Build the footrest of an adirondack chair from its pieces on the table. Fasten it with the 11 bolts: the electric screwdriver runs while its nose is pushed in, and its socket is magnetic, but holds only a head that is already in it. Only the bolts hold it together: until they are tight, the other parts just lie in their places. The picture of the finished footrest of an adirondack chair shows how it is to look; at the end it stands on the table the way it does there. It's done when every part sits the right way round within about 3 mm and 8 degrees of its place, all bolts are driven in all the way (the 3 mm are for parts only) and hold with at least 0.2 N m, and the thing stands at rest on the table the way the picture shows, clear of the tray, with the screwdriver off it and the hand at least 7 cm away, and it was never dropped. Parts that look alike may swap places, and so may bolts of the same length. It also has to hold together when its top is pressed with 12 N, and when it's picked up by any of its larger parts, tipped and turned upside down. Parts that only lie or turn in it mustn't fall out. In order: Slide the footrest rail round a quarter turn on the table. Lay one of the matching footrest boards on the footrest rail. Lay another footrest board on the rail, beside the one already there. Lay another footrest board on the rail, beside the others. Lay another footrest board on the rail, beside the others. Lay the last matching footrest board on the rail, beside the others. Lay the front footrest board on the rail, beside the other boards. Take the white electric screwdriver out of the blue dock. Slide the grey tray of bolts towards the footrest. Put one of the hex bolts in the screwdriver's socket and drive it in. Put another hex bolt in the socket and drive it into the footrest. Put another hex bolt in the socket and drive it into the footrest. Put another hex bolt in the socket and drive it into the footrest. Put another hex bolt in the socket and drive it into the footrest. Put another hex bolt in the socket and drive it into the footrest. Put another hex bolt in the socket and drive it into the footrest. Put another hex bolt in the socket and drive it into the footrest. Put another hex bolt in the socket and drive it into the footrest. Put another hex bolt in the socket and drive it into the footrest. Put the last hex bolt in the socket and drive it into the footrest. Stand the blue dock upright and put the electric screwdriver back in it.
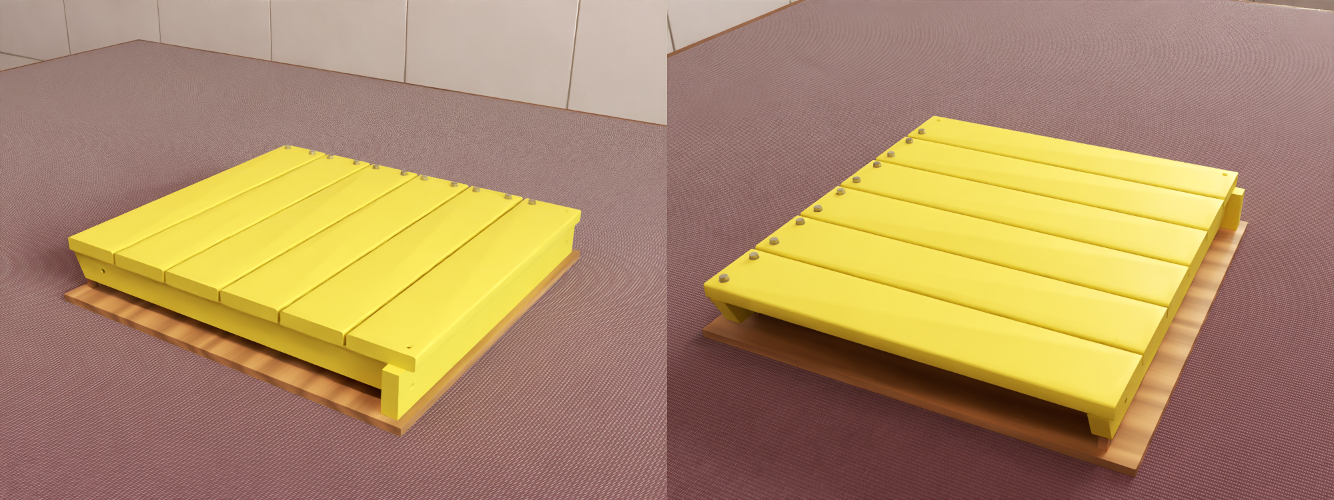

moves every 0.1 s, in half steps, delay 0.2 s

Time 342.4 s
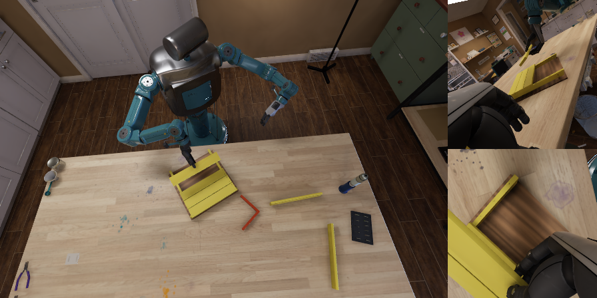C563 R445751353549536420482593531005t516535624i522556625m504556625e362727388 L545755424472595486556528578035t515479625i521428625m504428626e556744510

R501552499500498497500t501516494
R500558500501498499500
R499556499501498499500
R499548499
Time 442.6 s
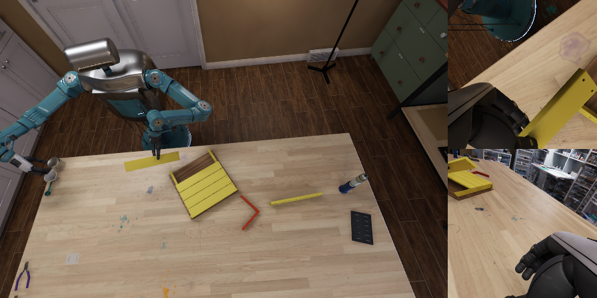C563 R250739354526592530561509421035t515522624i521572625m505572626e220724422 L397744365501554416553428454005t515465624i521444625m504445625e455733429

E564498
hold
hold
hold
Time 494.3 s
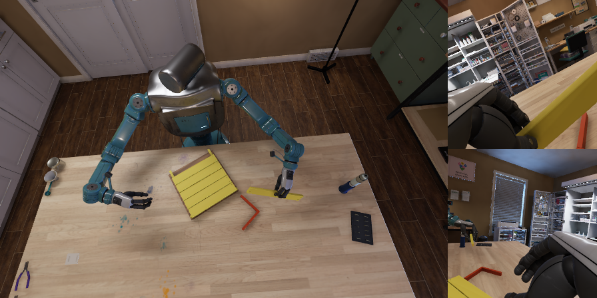C563 R401727307572564527563457435027t515526624i521568626m504568626e340741370 L544745315462586466496536593005t515464624i521444626m504443625e547753412

R547482498496500465500 L421458499476516527500
R547482498495500464500 L420460497476516527500
R547484498495500464500 L420460497478516526500
R547486498496500465500 L418460498478516526500
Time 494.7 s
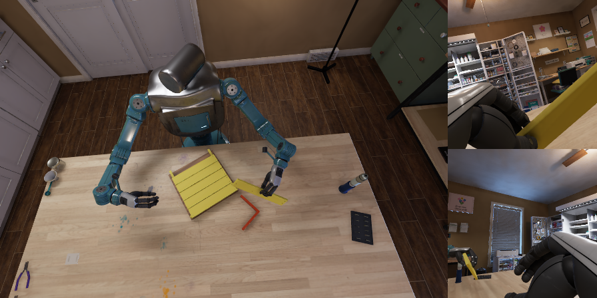C563 R411722306586544526550440437028t515526624i521568626m504568626e347749371 L526736315443570458498550586005t515464624i521444626m504443625e540759411

R546484499495500466500e549532504 L419462500476516527500
R547484501495500466500 L418462501476514527500
R547484501495500464500 L418464501478514526500t503481493
R547486501495500464500 L418464501478516526500
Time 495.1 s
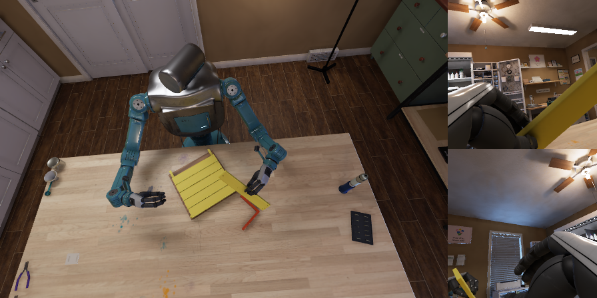C563 R422717306595519524530426440028t515526624i521568626m504568626e358756371 L506726314424548455495565576005t515464624i521444626m504443625e530765408

R548484500496500468500 L418464498476516527500e446516487
R551482501498500471500 L417464496476516527500e466508492
R555484503498500476500 L418464498478516526500e481502495
R557488507497500483500 L421466499477514525500e483500491
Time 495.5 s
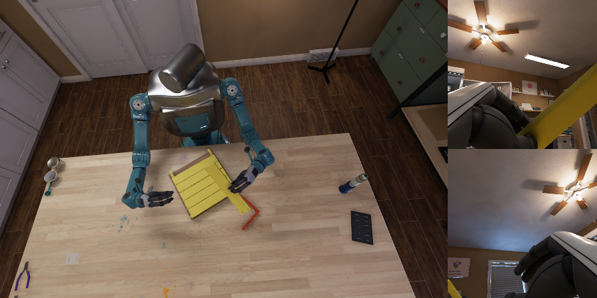C563 R431714306597499524514420442028t515526624i521568626m504568626e372760372 L490719314414528458491574567005t515464624i521444626m504443625e519768405

R551490508499502489500 L430470498481512523500e479500487
R543494507 L439474498483510519500e473498485
R534496508499500498500 L454478501487508514500
R525498507 L469486502492506509500e481498490
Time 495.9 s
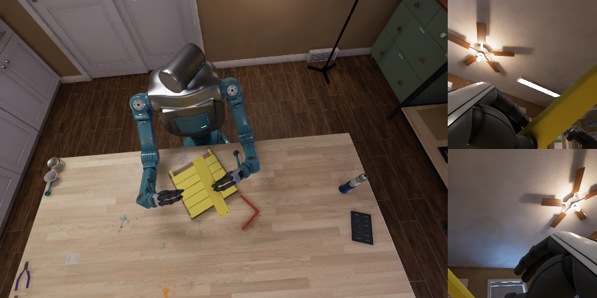C563 R442711307596488524504418443028t515526624i521568626m504568626e382761373 L474711314407507464484581557005t515464624i521444626m504443625e515768403

R514498504 L484494500496504505500
L495498499
hold
L500498500
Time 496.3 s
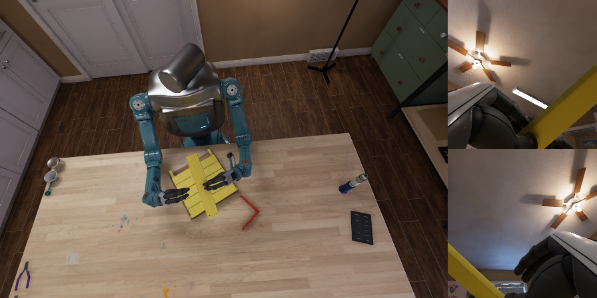C563 R447710308596488524504418443028t515526624i521568626m504568626e384761373 L468708314405499467481583553005t515464624i521444626m504443625e512767401

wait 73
Lt502482494
hold
hold
hold
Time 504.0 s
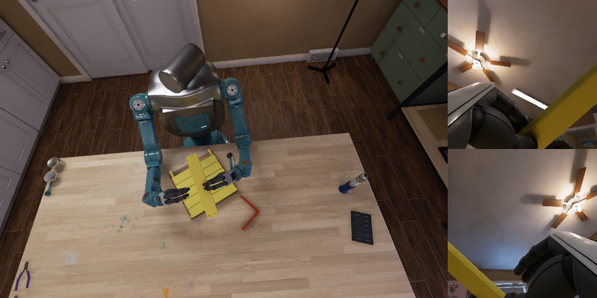C563 R447710308596488524504418443028t515526624i521568626m504568626e384761373 L468708314405499467481583553005t515464625i521444626m504443625e512767401

Lt503481493
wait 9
R505500501502500499500
R512500505501500497500
R523500508501500495500
R531498510501500495500
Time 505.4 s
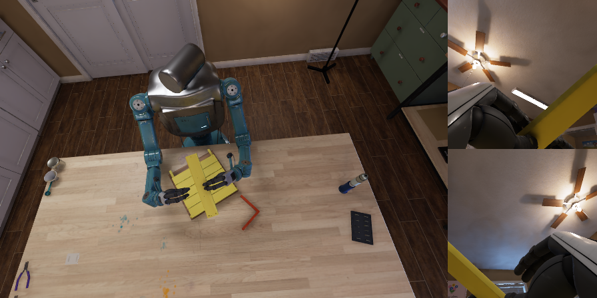C563 R447710308596488524504418443028t515526624i521568626m504568626e385762373 L468708314405499467481583553005t515464625i521444626m504443625e512767401

R538498510502500496500
R540496509501500497500e514502504
R535496510
R528496509e502498499
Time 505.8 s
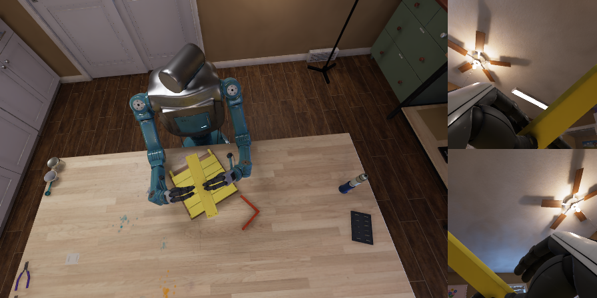C563 R454710310596484524501419442028t515526624i521568626m504568626e389762375 L468708314405499467481583553005t515464625i521444626m504443625e512767401

R520496507
R511496503
hold
R502500499
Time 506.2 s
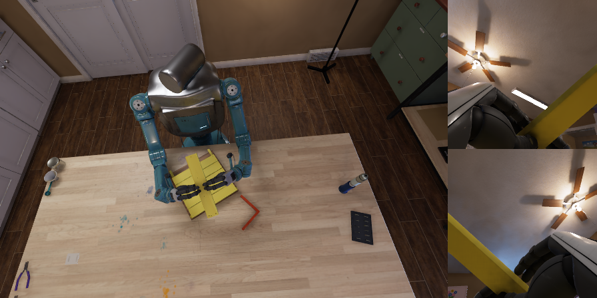C563 R460709312596484524501419442028t515526624i521568626m504568626e390762375 L468708314405499467481583553005t515464625i521444626m504443625e512767401

hold
R500500500t500505500i500494500m500494500
hold
Rt500505500i500494499m500494499
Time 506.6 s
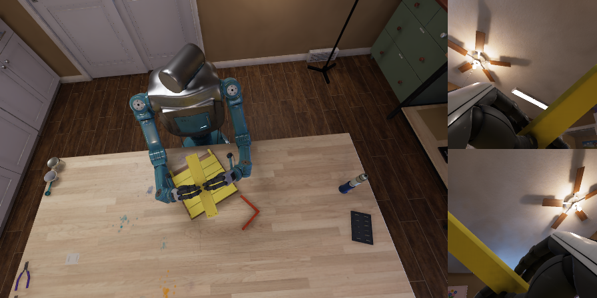C563 R460709312596484524501419442025t515527624i521567626m504567626e390762374 L468708314405499467481583553005t515464625i521444626m504443625e512767401

Rt500504500i500494499m500494499
Rt500503500i500495500m500495500
Rt500504500m500496500
Rt500504500i500496500m500495500
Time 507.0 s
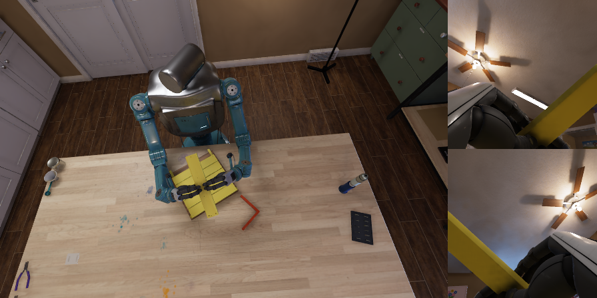C563 R460709312596484524501419442011t515533624i521558625m504558625e390762374 L468708314405499467481583553005t515464625i521444626m504443625e512767401

Rt500504500i500495500m500495500
Rt500501500i500499500m500499500
Rt500508497i500496498m500499498
Rt501515495i500492496m501496497
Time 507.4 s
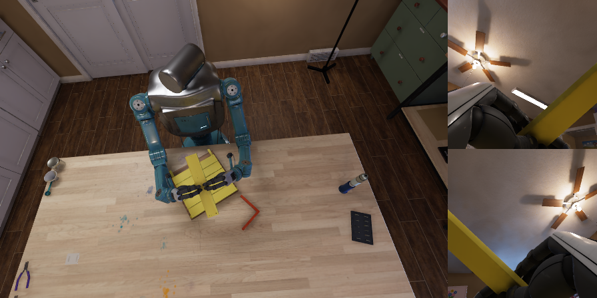C563 R460709312596484524501419442008t515534625i521557626m504557626e390762374 L468708314405499467481583553005t516464625i521444626m504443625e512767401

Rt502518493i499489495m501494497
hold
Ri499489496
Rm500494497
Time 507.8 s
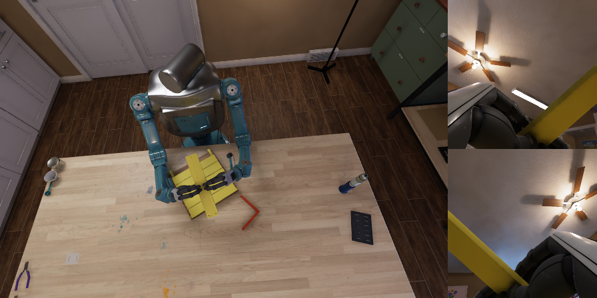C563 R460709312596484524501419442005t515536624i520556625m505557625e390762374 L468708314405499467481583553005t516464625i521444626m504443625e512767401

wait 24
Lt502481494
hold
hold
Ri500488495 Lt502483494i499512495m500504498
Lt501492498i500505498m500502499
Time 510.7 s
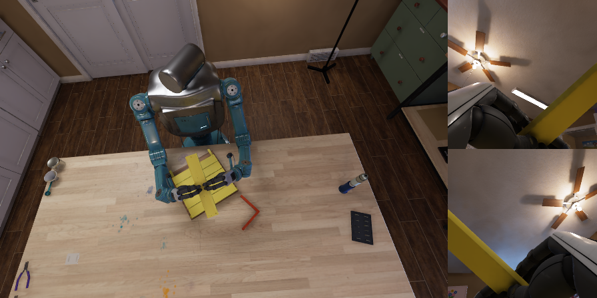C563 R460709312596484524501419442005t516536624i521556625m504557625e390762374 L468708314405499467481583553005t516464625i521444626m504443625e512767401

Lt500501500i500499500m500499500
L500500500t500501500
Ri498489496 Lt500501500i500498500m500498500
Lt500501500i500498500m500498500
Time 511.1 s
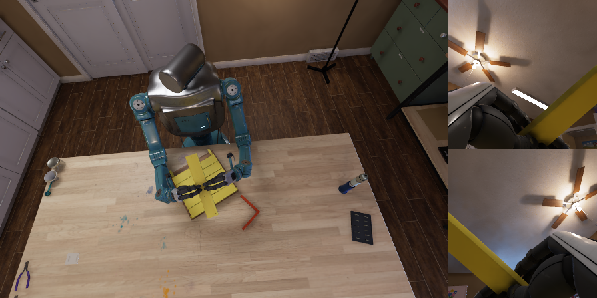C563 R460709312596484524501419442005t516536624i522556625m504556625e390762374 L468708314405499468481583553008t515466625i522443626m504442625e512767401

Lt500503500i500496500m500496500
Lt500509499i500491500m500491500
Lt500513499i500487500m500487500
Lt500509499m500491500
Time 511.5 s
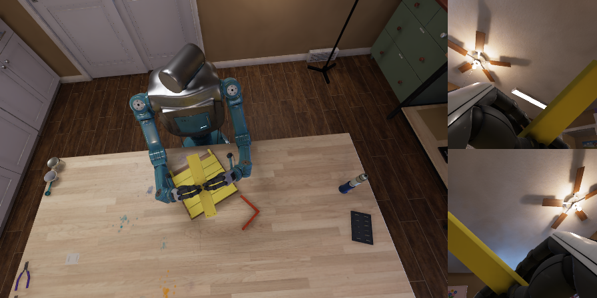C563 R460709312596484524501419442005t516536624i521556625m504556625e390762375 L468708314405499467481583553014t515469625i522440626m504439625e512767401

Li499494500
Lm500499500
hold
L504500502
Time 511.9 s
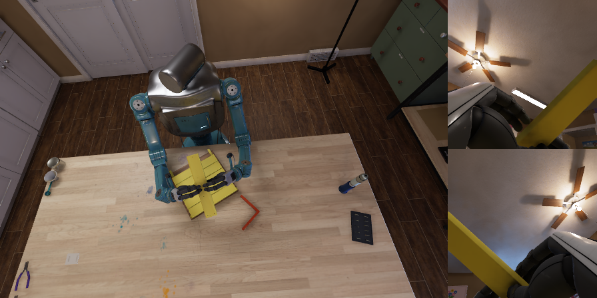C563 R460709312596484524501419442005t516536624i521556625m504556625e390762375 L468708314405499467481583553036t515479624i521427626m504428625e512767401

L509500504e517498506
Rm500495498 L520500507e533496509
L532500512
Ri500488495 L546504515502500499500
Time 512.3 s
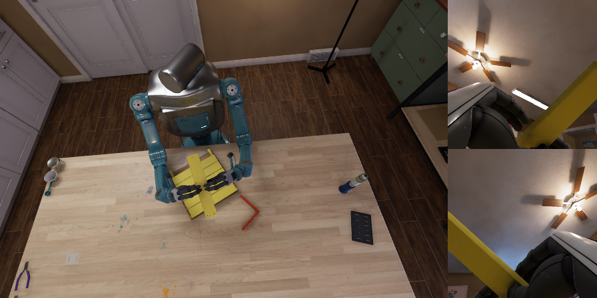C563 R460709312596484524501419442005t516536624i521556625m504556625e390762375 L470708315405499467481583553036t515479624i521427626m504428625e516767402

L557510518502498496500
L563518522506496490500
R498498501496500500500t502517494 L566528522507494484500
R495498503489500504500 L568538523509492479500
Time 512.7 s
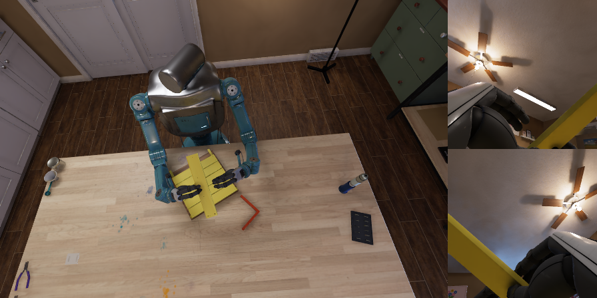C563 R460709312596484524501419442005t516535624i522555625m504556625e390762375 L481710319406503466483582554036t515479624i521427626m504428625e523767407

R490498503483500507500 L568546523511490475500
R489500504478500510500 L568548523514490471500
R484498504472500511500 L570550522514490471500
R482498505468500513500 L570550522514490471500
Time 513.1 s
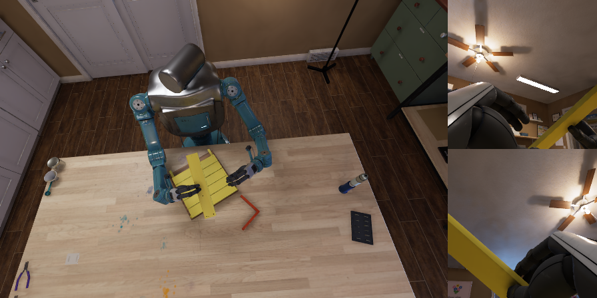C563 R458709312596491525505413451005t516535624i522555625m504556625e388760372 L496720323411522460493580560036t515479624i521427626m504428625e537766417

R482498505467500514500 L568550523514490471500
R482498505467498514500 L568552523515488470500
R481498506467498514500 L570554522515488470500
R483500507467500514500 L567552521514490471500
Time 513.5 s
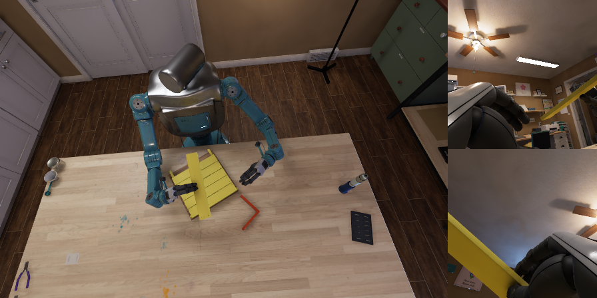C563 R455709314596507526514405473005t516535624i522555625m504556625e385755368 L511732328421544457504573568036t515479624i521427626m504428625e547761427

R484500509467500514500 L566550522514490471500
R484498509467498514500 L558544520513490474500
R482500508467498514500 L548536516510492478500
R481498506467500514500 L534528511507496484500
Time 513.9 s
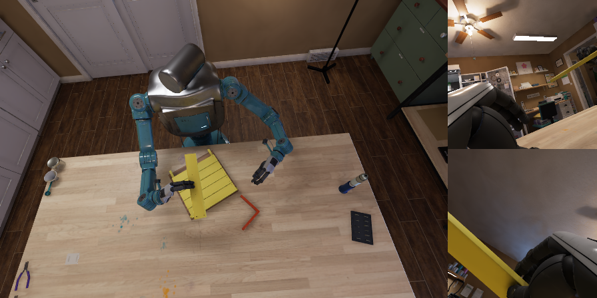C563 R451710315594525522526403500005t516535624i522555625m504556625e381750364 L527744333436564457513564576036t515479624i521427626m504428625e554756436

R481498506467500514500e472474484 L523520508504496491500
R482498508467498514500 L512510505501498495500
R482498508467498514500
R484498509467500514500 L500500500502500499500
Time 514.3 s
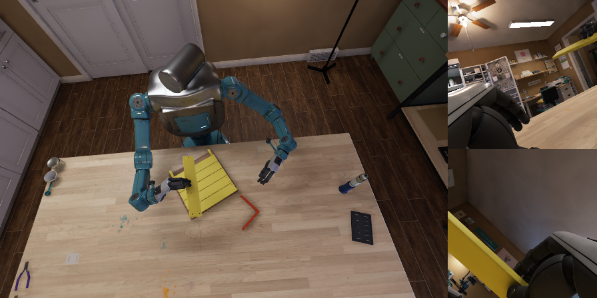C563 R447711317591538515534408520005t516535624i522555625m504556625e376745361 L531748334442569457515561578036t515479624i521427626m504428625e556755439

R484498509467500514500
R483500510465498515500
R483500510465498515500
R483500510467500514500
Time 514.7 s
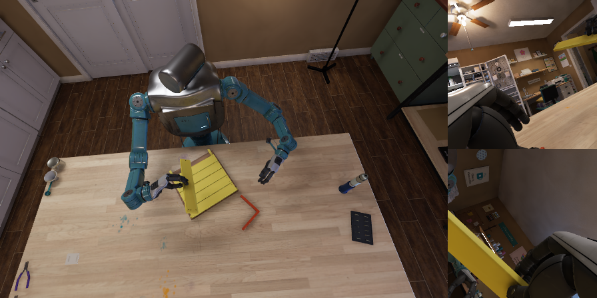C563 R443711318587550505543420542005t516535624i522555625m504556625e372741359 L531748334442570458516560578036t515479624i521427626m504428625e557754439

R484500509467500514500
R483500510467498514500t502517494
R483500510467498514500
R483500510467500514500
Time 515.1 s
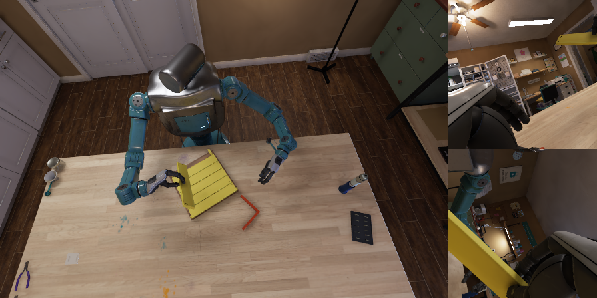C563 R440712319581558492551438560005t516535624i522555625m504556625e368738358 L531748334442570458516560578036t515479624i521427626m504428625e557754439

R484500509467500514500
R484500509467498514500
R484502512467498514500
R483502510468500513500
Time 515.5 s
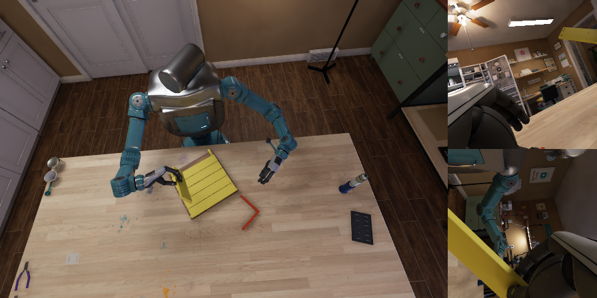C563 R436712321574563475556463574005t516535624i522555625m504556625e364736358 L531748334442570458516560578036t515479624i521427626m504428625e557754439

R483502510468500513500
R486502508472500511500
R490502506478500510500
R493500504483498507500
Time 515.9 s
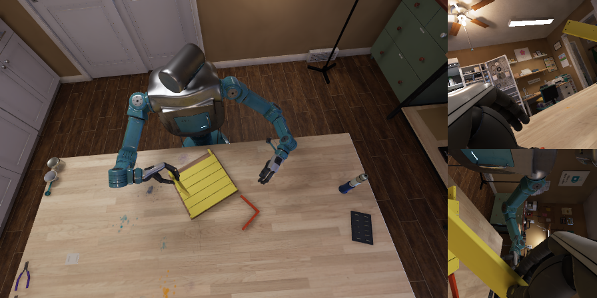C563 R432713322568563463559483579005t516535624i522555625m504556625e360735358 L531748334442570458516560578036t515479624i521427626m504428625e557754439

R495498503489498504500
R498498504495500503500
Rm500494497
R500500500
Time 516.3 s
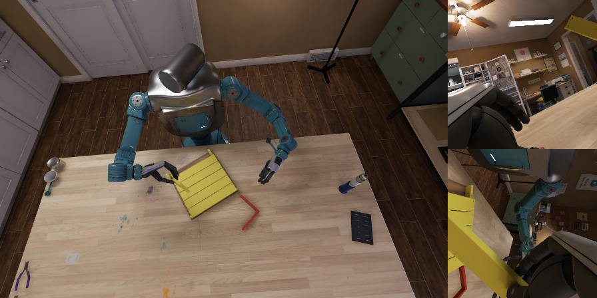C563 R431713323566562458559492581005t516535624i522555625m504556625e358734359 L531748334442570458516560578036t515479624i521427626m504428625e557754439

hold
hold
hold
hold
